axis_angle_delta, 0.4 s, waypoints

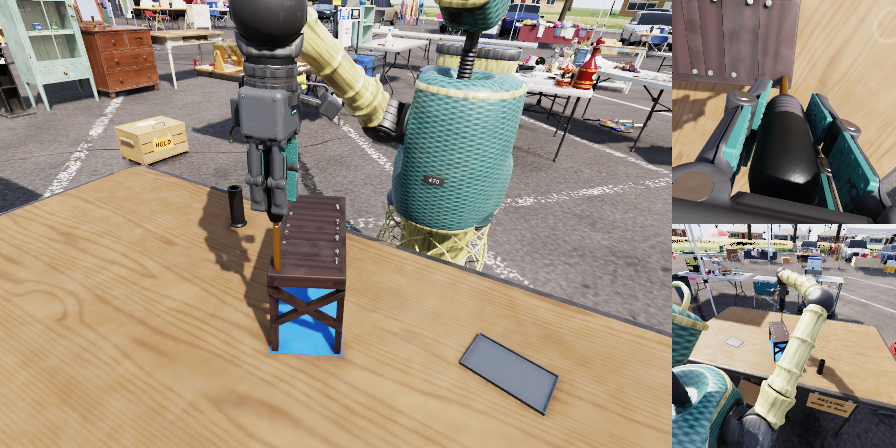R 866 -110 325, 1 -1 -100, 97 24 1, 33. Base. Camera 1244 162 564, -77 -36 -53, -45 89 5

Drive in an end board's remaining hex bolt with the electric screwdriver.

position: 0.1 0.0 -0.6; rotation: 0.22 0.96 0.15 0.3; gripper: 2.3
base: 0.0 0.0 0.0
